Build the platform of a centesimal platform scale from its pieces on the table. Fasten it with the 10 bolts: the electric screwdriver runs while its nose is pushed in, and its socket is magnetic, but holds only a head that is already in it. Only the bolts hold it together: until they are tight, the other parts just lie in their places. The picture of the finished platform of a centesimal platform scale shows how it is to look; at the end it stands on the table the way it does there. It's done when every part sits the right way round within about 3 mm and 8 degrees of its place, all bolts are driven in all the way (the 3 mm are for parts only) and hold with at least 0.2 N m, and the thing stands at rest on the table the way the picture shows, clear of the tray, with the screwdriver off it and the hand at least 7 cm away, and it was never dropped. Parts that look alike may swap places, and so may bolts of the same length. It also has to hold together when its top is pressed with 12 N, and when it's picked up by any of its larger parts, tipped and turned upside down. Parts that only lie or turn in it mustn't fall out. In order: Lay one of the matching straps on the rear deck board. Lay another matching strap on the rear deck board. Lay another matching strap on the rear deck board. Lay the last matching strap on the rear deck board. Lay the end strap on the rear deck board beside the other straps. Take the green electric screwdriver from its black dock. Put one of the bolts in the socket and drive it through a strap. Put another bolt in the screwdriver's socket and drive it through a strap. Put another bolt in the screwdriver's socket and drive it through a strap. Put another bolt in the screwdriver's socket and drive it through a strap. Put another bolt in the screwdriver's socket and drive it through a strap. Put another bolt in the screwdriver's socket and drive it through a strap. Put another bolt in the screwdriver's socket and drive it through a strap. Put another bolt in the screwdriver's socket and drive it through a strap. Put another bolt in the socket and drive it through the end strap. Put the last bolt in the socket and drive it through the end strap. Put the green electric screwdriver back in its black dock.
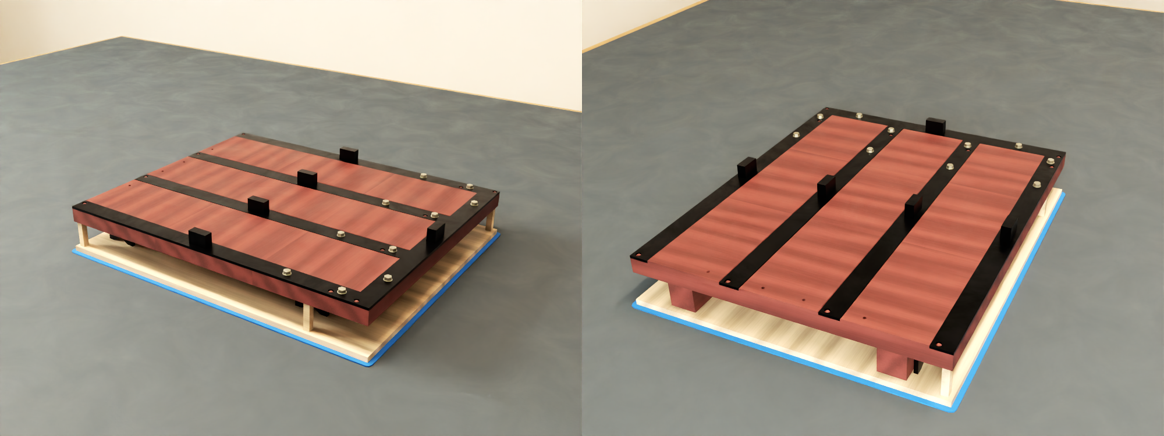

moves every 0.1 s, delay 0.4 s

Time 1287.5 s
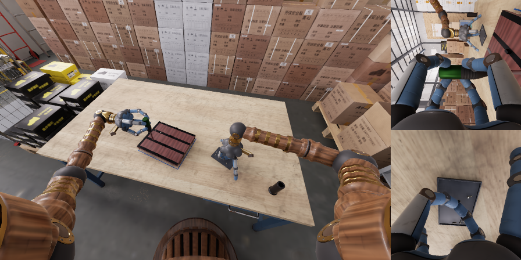C551 R552705359501600500402500482000t500493662i635500667m500508662r364500666e639616304 L427653388599501483487569429040t500531677i530502677m499472677r471499677e376639298 E500550

Lt497479489
Lt497479489
Lt497479489
Lt497479489
Lt497479489
Lt497479489
Lt497479489
Lt497479489
Lt497479489
Lt497479489
Lt497479489
Lt497479489
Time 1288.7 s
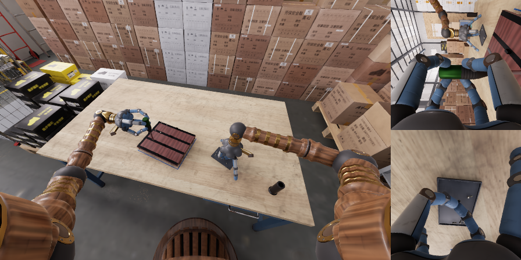C551 R552705359501600500402500482000t500493662i635500667m500508662r364500666e639616304 L427653388599501483487569429040t500531677i530502677m499472677r471499677e376639298 E500550

Lt497479489
Lt497479489
Lt497479489
Lt497479489
Lt497479489
Lt497479489
Lt497479489
Lt497479489
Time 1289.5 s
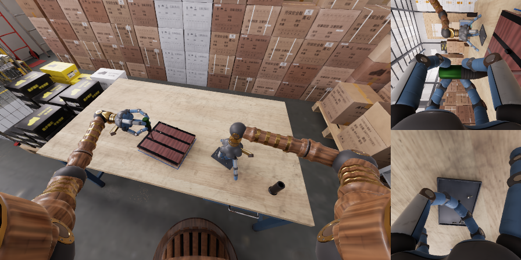C551 R552705359501600500402500482000t500493662i635500667m500508662r364500666e639616304 L427653388599501483487569429040t500531677i530502677m499472677r471499677e376639298 E500550

Lt497479489
Lt497479489
Lt497479489
Lt497479489
Lt497479489
Lt497479489
Lt497479489
Lt497479489
Lt497479489
Lt497479489
Lt497479489
Lt497479489
Lt497479489
Lt497479489
Lt497479489
Lt497479489
Lt497479489
Lt497479489
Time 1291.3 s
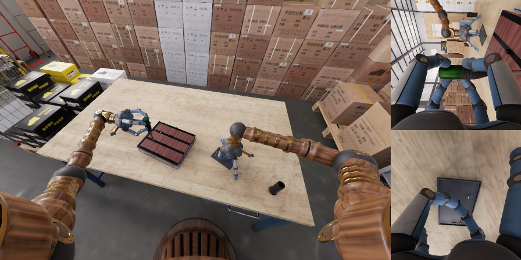C551 R552705359501600500402500482000t500493662i635500667m500508662r364500666e639616304 L427654388599501483487569429040t500531677i530502677m499472677r471499677e376639298 E500550

Lt497479489
Lt497479489
Lt497479489
Lt497479489
Lt497479489
Lt497479489
Lt497479489
Lt497479489
Lt497479489
Lt497479489
Lt497479489
Lt497479489
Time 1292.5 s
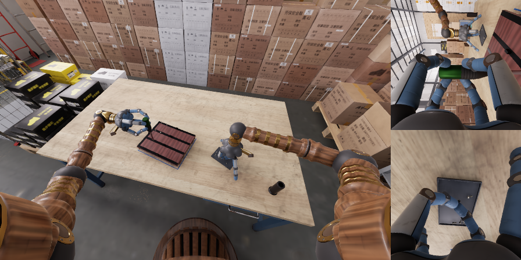C551 R552705359501600500402500482000t500493662i635500667m500508662r364500666e639616304 L427654388599501483487569429040t500531677i530502677m499472677r471499677e376639298 E500550

Lt497479489
Lt497479489
L501500499t497479489
L502502499t497479489
L502502499t497479489
L502501500t497479489
Lt497479489
L501499498t497479489
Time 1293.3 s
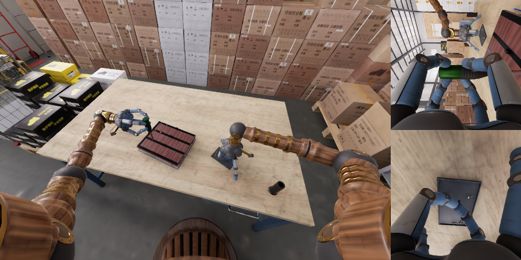C551 R552705359501600500402500482000t500493662i635500667m500508662r364500666e639616304 L427654388599501483487569429040t500531677i530502677m499472677r471499677e377639298 E500550

L501499497t497479489
L502499498t497479489
L502499500t497479489
L500499500t497479489
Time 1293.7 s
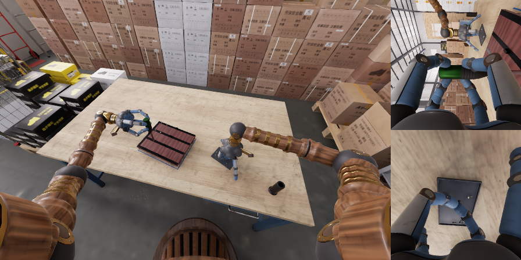C551 R552705359501600500402500482000t500493662i635500667m500508662r364500666e639616304 L428655389599501483487569429040t500531677i530502677m499472677r471499677e377639298 E500550

L499499499t497479489
L501499498t497479489
Lt497479489
Rt500501499 L502498499t497479489
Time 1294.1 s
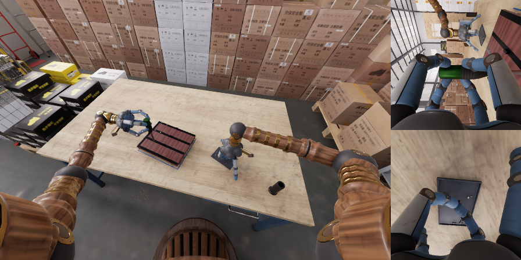C551 R552705359501600500402500482000t500493662i635500667m500508662r364500666e639616304 L428655389599501483487569429040t500531677i530502677m499472677r471499677e377639298 E500550

L500498500t497479489
L499499498t497479489
Lt497479489
L502499498t497479489
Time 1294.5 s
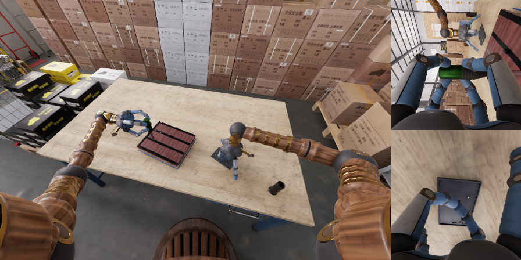C551 R552705359501600500402500482000t500493662i635500667m500508662r364500666e639616304 L428655389599501483487569429040t500531677i530502677m499472677r471499677e377639298 E500550

Lt497479489
L501499500t497479489
L499499500t497479489
L500498497t497479489
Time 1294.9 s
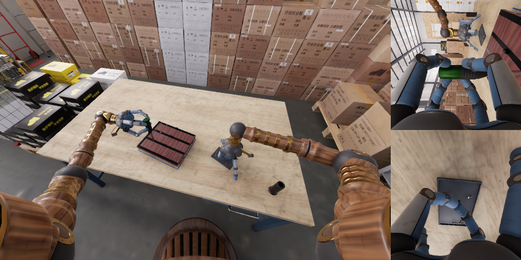C551 R552705359501600500402500482000t500493662i635500667m500508662r364500666e639616304 L428655389599501483487569429040t500531676i530502677m499472677r471498677e377639298 E500550

L501498496t497479489
L502499499t497479489
L501499501t497479489
L498499500t497479489
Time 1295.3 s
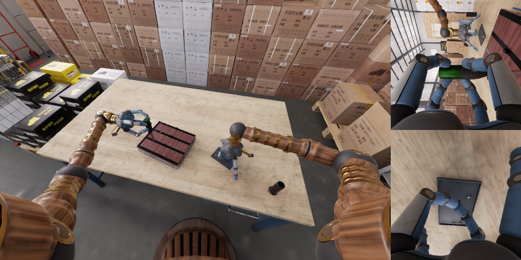C551 R552705359501600500402500482000t500493662i635500667m500508662r364500666e639616304 L428656389599501483487569429040t500531677i530502677m499472677r471499677e377639298 E500550

L498498498t497479489
L502499497t497479489
L504499497t497479489
L501499499t497479489
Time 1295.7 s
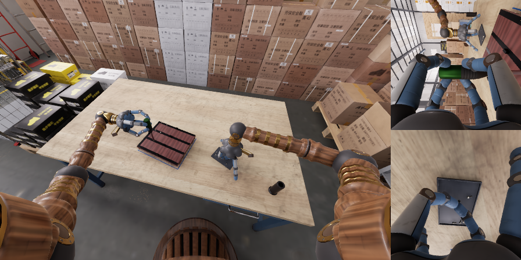C551 R552705359501600500402500482000t500493662i635500667m500508662r364500666e639616304 L428656389599501483487569429040t500531677i530502677m499472677r471499677e378639299 E500550

L499500500t497479489
Lt497479489
Lt497479489
Lt497479489
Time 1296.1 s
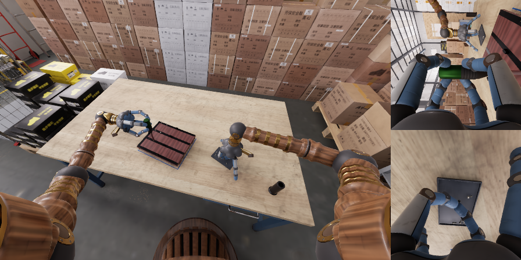C551 R552705359501600500402500482000t500493662i635500667m500508662r364500666e639616304 L428656388599501483487569429040t500531676i530502677m499472677r471499677e378639298 E500550

Lt497479489
Lt497479489
Lt497479489
Lt497479489
Lt497479489
Lt497479489
Lt497479489
Lt497479489
Lt497479489
Lt497479489
Lt497479489
Lt497479489
Lt497479489
Lt497479489
Lt497479489
Lt497479489
Lt497479489
Lt497479489
Lt497479489
Lt497479489
Lt497479489
Lt497479489
Lt497479489
Lt497479489
Lt497479489
Lt497479489
Lt497479489
Lt497479489
Lt497479489
Lt497479489
Lt497479489
Lt497479489
Lt497479489
Lt497479489
Lt497479489
Lt497479489
Lt497479489
Lt497479489
Lt497479489
Lt497479489
Lt497479489
Lt497479489
Lt497479489
Lt497479489
Lt497479489
Lt497479489
Lt497479489
Lt497479489
L501500499t497479489e499495504
L501503499t497479489
L500503498t497479489
L501503498t497479489m519531480
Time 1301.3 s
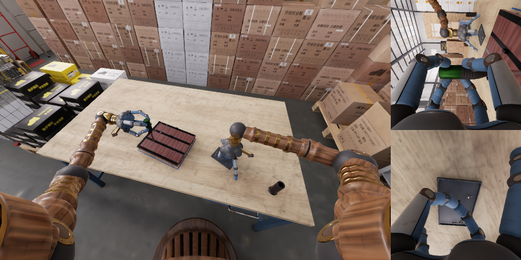C551 R552705359501600500402500482000t500493662i635500667m500508662r364500666e639616304 L428656389599501483487569429040t500531677i530502677m499472677r471499677e378639299 E500550

L501503499t497479489
Lt497480489
Lt497480489i469481480
L500502499t497480489
